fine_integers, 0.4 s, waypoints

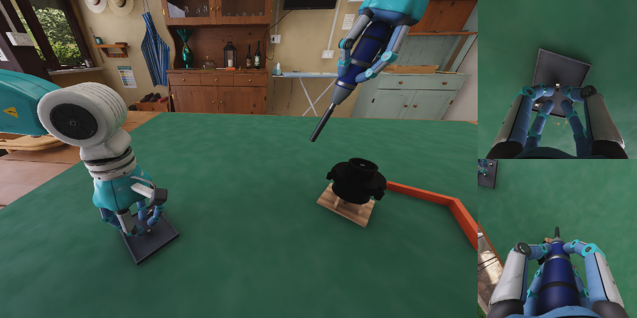R 517 -208 274, 11 23 -97, 28 -94 -19, 28, tips 0 -21 122, 21 0 122, 0 21 123, -21 0 122. L 381 190 24, 0 0 -100, -95 -31 0, 21, tips 0 17 123, 17 0 123, 0 -17 123, -17 0 123. Base. Head 0 32. Camera 167 0 302, 85 0 -53, 0 -100 0
51669,-20809,27372,-28880,-3956,-2141,2770,0,-2059,12208,2082,0,12205,0,2050,12269,-2069,0,12166,38117,19021,2427,25383,-18461,5,2063,0,1695,12297,1659,0,12280,0,-1708,12296,-1687,0,12301,0,0,0,27,5518

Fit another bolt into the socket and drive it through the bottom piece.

50763,-12890,24318,-25829,-3698,-4702,1273,100,653,10502,-2108,500,8515,300,-2351,8270,1734,600,9165,38121,19050,1588,25337,-18536,4,2055,0,1692,12301,1729,0,12287,0,-1696,12299,-1723,0,12303,20,-1,-5,25,5520
